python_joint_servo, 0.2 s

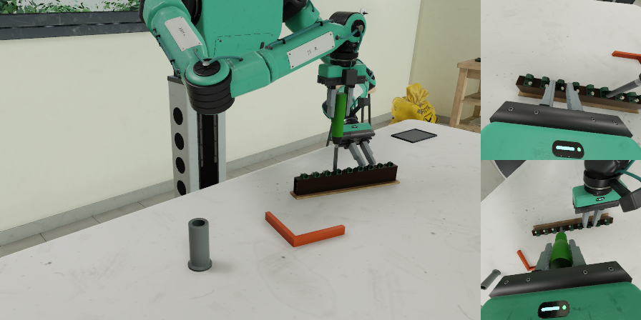R joints 65 17 -67 104 69 -109 99, 518 -8 218, 0 0 -100, 36 93 0, 34. L joints 30 38 -67 115 -4 -55 60, 559 86 66, 77 -30 -57, -36 -93 0, 23. Torso joints 673. Base. Camera 1161 -896 500, -70 61 -36, 65 76 0
right.servo_j([1.129, 0.298, -1.173, 1.807, 1.198, -1.898, 1.733])
right.gripper.move(0.034)
left.servo_j([0.525, 0.665, -1.177, 2.008, -0.066, -0.969, 1.048])
left.gripper.move(0.023)
torso.move(0.673)
base.move(0.000, 0.000, 0.000)

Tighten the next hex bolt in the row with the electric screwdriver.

right.servo_j([1.123, 0.301, -1.175, 1.805, 1.195, -1.891, 1.728])
right.gripper.move(0.024)
left.servo_j([0.527, 0.664, -1.179, 2.004, -0.059, -0.969, 1.045])
